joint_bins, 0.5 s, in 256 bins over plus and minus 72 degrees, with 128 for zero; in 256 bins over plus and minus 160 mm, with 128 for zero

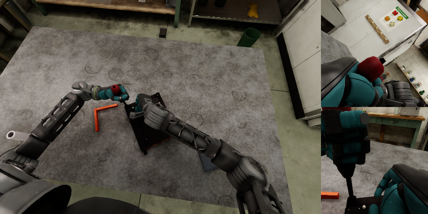R joints 47 6 -83 95 23 -54 79, 394 236 96, -19 46 -87, 92 39 0, 6, tips 18 32 106, 18 63 108, 6 43 74, -10 40 66. L joints -20 41 8 107 135 -71 -3, 356 237 224, -39 -92 3, -92 39 -3, 0, tips 35 -62 103, 20 -36 70, 5 -35 69, -9 -32 64. Torso joints 358. Base. Camera 212 22 737, 33 14 -93, 40 -92 0

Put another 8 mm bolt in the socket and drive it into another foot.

128 128 128 128 128 128 128 18 128 128 128 128 128 128 128 128 128 128 128 128 128 129 129 130 128 129 130 0 128 128 128 128 128 128 128 128 128 128 128 128 128 128 128 128
